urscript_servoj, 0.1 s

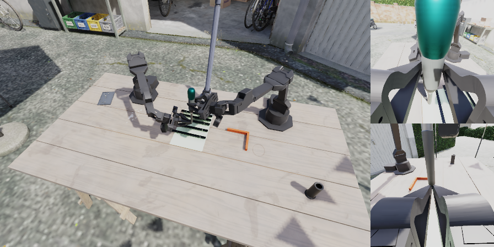R joints 35 28 84 85 60 73, 415 -4 955, -15 95 -27, 99 15 -1, 1. L joints 35 24 65 74 68 97, 413 5 1090, -20 -95 -25, -98 20 0, 29. Camera 1066 196 1683, -64 -22 -73, -29 96 -3
servoj([0.6156, 0.4920, 1.4723, 1.4775, 1.0493, 1.2702]) # right
rq_move(251) # right
servoj([0.6059, 0.4256, 1.1280, 1.2885, 1.1896, 1.6943]) # left
rq_move(143) # left

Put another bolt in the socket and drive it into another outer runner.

servoj([0.6055, 0.5285, 1.4027, 1.4326, 1.1216, 1.2997]) # right
rq_move(255) # right
servoj([0.5968, 0.4789, 1.0365, 1.2831, 1.2758, 1.7141]) # left
rq_move(182) # left
